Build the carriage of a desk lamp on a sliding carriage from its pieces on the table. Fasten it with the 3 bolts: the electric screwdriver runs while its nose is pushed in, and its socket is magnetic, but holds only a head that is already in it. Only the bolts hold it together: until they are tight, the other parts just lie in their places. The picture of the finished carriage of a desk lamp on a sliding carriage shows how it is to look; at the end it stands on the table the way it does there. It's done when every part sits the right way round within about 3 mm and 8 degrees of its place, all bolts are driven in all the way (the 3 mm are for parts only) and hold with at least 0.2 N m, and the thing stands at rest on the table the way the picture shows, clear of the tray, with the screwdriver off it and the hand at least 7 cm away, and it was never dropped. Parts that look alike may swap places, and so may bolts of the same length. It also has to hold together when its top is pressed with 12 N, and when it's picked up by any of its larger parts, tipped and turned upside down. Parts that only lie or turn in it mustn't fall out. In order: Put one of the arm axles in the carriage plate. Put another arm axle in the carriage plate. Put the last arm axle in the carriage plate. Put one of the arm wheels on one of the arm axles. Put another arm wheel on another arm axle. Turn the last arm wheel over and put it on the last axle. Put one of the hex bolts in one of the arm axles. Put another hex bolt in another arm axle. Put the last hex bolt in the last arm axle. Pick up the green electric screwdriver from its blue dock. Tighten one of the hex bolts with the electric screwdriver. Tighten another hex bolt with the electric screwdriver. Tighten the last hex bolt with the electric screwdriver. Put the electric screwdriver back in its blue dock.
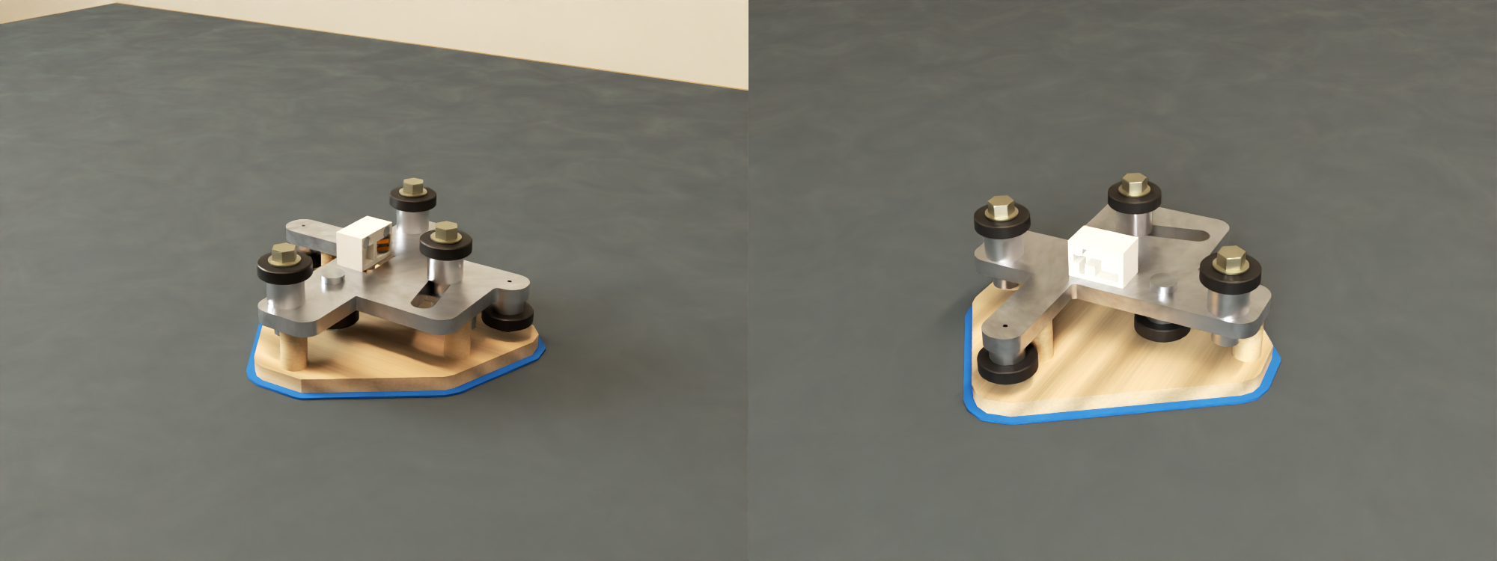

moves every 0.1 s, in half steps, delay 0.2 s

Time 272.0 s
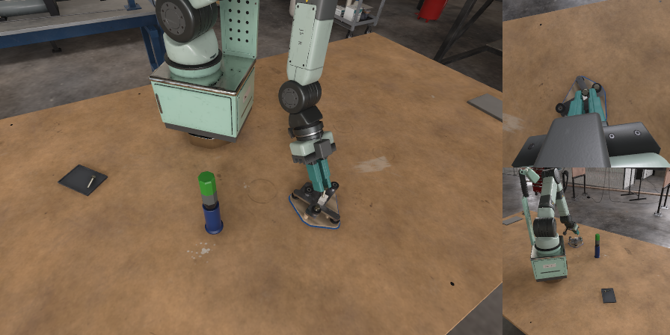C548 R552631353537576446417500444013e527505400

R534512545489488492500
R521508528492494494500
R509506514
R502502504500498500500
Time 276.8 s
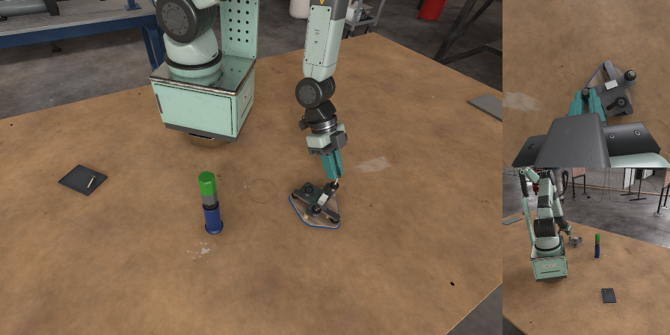C548 R560634360530588463422500438013e528505403

R502500497520500517500
R502500497516500512500
R502502497510500507500
R502504497505500504500
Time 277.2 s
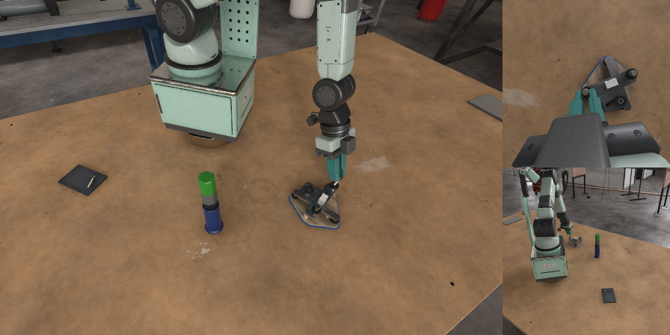C548 R561634360521594474422500438013e526504399

R502504497
R501504498497500498500
R500504500490500493500
R499502502486500489500
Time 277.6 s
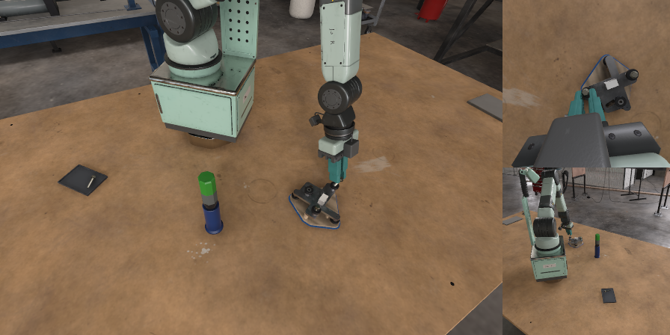C548 R561635359520594474422500438013e526505398

R496500502482500487500
R495500504482500487500
R496502505482500487500
R498504503487500490500
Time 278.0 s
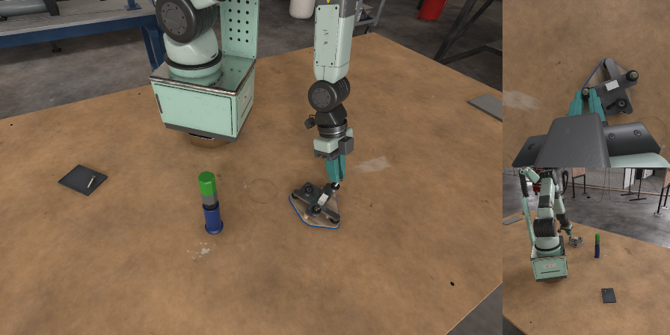C548 R560635359528589464422499438013e528505401

R498508503492500494500
R499510502
R498512503
R498512503
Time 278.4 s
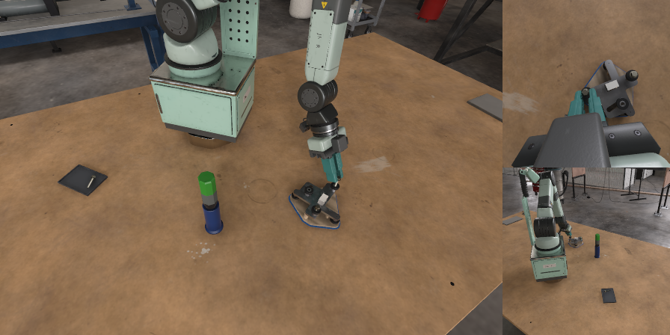C548 R560637360532585458422499438013e531508403

R499512502
R500510500
R500510500
R500510500
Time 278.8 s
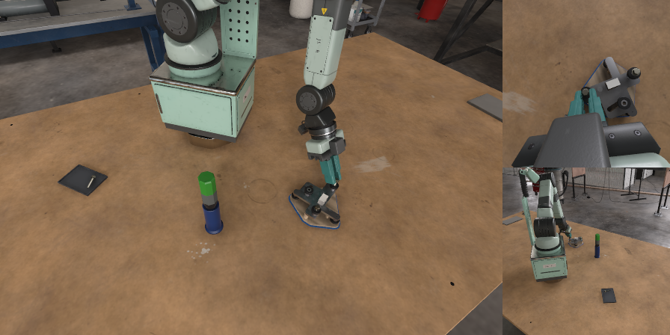C548 R560639360532585458422499438013e532510402

R500508500
hold
hold
hold
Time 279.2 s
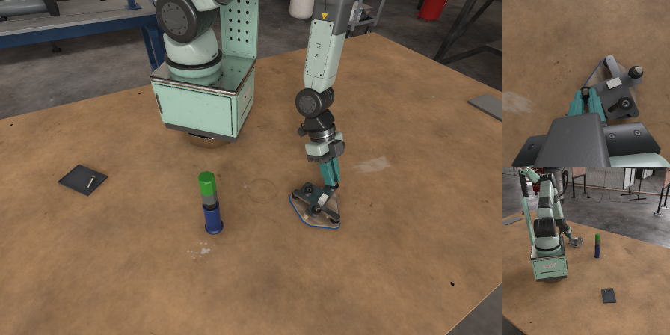C548 R560641360532585458422499438013e533511402

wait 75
R500500500501500498514
R500500500501500498510
R500500500500500500500
hold
hold
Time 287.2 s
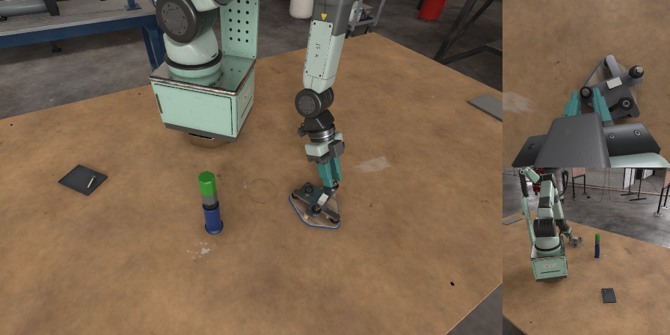C548 R560641360533585459422500438023e532511401

R500498500
R499494502
R498490503
R496486505
R494482501
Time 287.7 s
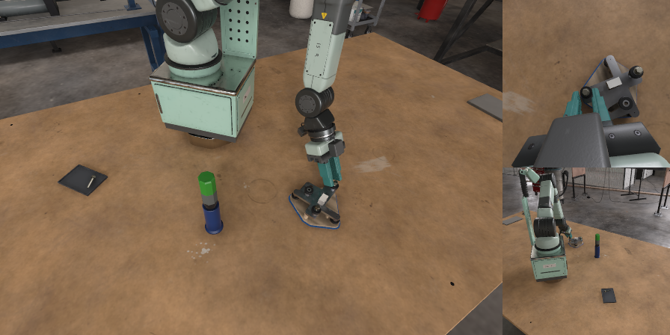C548 R560640361533585459422500438023e532510402

R489476492500502500500
R480472473498504499500
R469470454498506499500
R458468436497508498500
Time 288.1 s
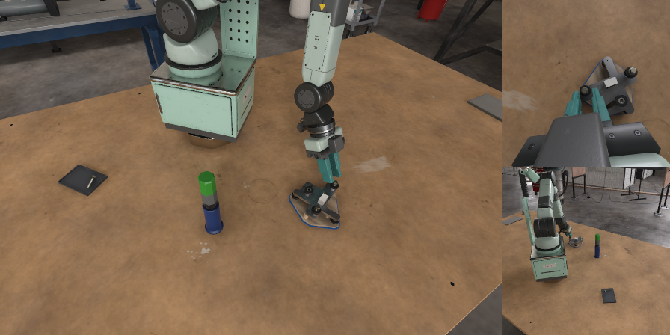C548 R558635360533585458421500438023e528506401

R449468425497510498496
R439466417497510498500
R437468421497510498500
R432468424497512498500
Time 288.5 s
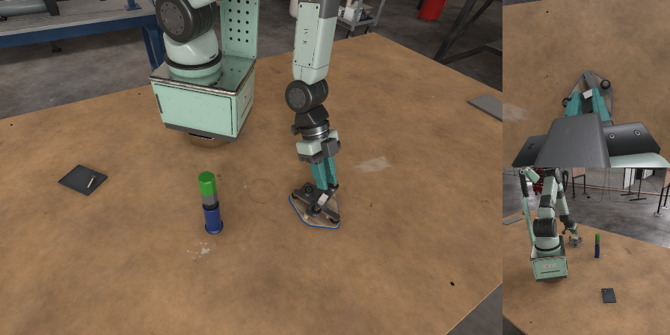C548 R548628345531583454417500444019e518500392

R426468425497512498500
R424468431496510499500
R420466433496510499500e442480474
R414466438497510498500
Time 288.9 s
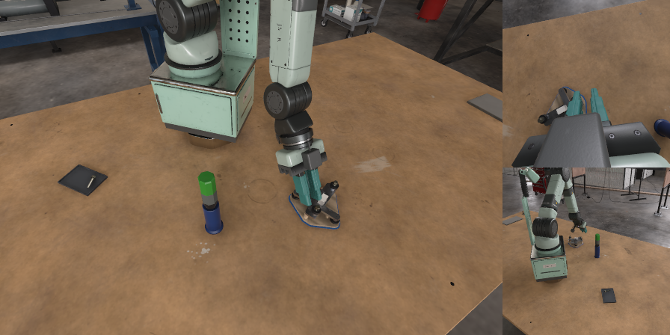C548 R531620327528582449413500451019e505496383

R412468444497510498500
R405468449496512499500
R405470457497510498500
R401474461497510498500
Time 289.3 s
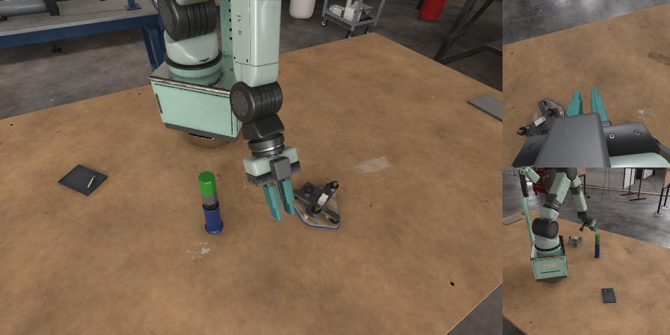C548 R514614316526580446410500457019e490491379

R398480466496510499500
R401492476496510499500
R393500480496512499500
R394508486497510498500e449506482
